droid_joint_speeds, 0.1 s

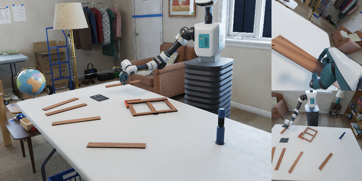R joints 21 37 68 -1 -103 106, 368 -618 57, -1 0 -100, -55 -83 1, 25, tips 16 20 107, 17 74 107, 6 45 62, -10 43 56, -22 42 51. Torso joints 345. Base. Camera 2035 927 692, -73 -62 -29, -63 77 -4

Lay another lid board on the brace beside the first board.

[0.00, 0.00, 0.00, 0.00, 0.00, 0.00, 0.90, 0.000, 0.000, 0.000, 0.000, 0.000, 0.000, 0.000, 0.000, 0.000, 0.000, 0.000, 0.000, 0.000, 0.000, 0.000, 0.000, 0.110, 0.274, 0.00]
